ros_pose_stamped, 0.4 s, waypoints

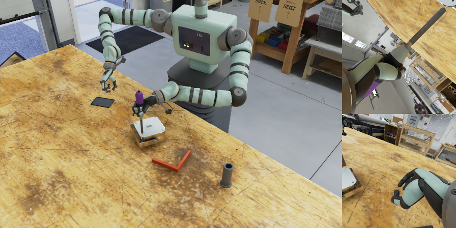R 511 -233 159, 9 49 -87, 99 -16 1, 4, tips 15 27 90, 15 52 91, 5 36 62. L 653 41 226, 98 20 -8, -20 98 5, 0, tips 30 -55 85, 16 -30 59, 4 -29 59. Base. Camera 1424 748 1026, -65 -45 -61, -56 83 0
right_pose: {position: {x: 0.5108, y: -0.2325, z: 0.1593}, orientation: {x: -0.735, y: -0.627, z: -0.199, w: 0.164}}
right_gripper: {position: 0.0044}
right_thumb: {thumb_x: 0.0148, thumb_y: 0.0273, thumb_z: 0.0901}
right_index: {index_x: 0.0150, index_y: 0.0523, index_z: 0.0912}
right_middle: {middle_x: 0.0051, middle_y: 0.0364, middle_z: 0.0622}
left_pose: {position: {x: 0.6535, y: 0.0408, z: 0.2264}, orientation: {x: -0.057, y: 0.734, z: 0.084, w: 0.672}}
left_gripper: {position: 0.0000}
left_thumb: {thumb_x: 0.0303, thumb_y: -0.0550, thumb_z: 0.0853}
left_index: {index_x: 0.0164, index_y: -0.0298, index_z: 0.0594}
left_middle: {middle_x: 0.0042, middle_y: -0.0287, middle_z: 0.0590}
base: {forward: 0.0000, left: 0.0000, turn_left: 0.000}

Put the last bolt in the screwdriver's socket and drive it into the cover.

right_pose: {position: {x: 0.5045, y: -0.2478, z: 0.1387}, orientation: {x: -0.724, y: -0.667, z: -0.128, w: 0.120}}
right_gripper: {position: 0.0042}
right_thumb: {thumb_x: 0.0149, thumb_y: 0.0280, thumb_z: 0.0901}
right_index: {index_x: 0.0150, index_y: 0.0523, index_z: 0.0911}
right_middle: {middle_x: 0.0051, middle_y: 0.0364, middle_z: 0.0618}
left_pose: {position: {x: 0.6534, y: 0.0407, z: 0.2273}, orientation: {x: -0.057, y: 0.736, z: 0.084, w: 0.670}}
left_thumb: {thumb_x: 0.0288, thumb_y: -0.0610, thumb_z: 0.0815}
left_index: {index_x: 0.0184, index_y: -0.0388, index_z: 0.0434}
left_middle: {middle_x: 0.0045, middle_y: -0.0377, middle_z: 0.0490}
base: {forward: 0.0001, left: 0.0001, turn_left: 0.000}
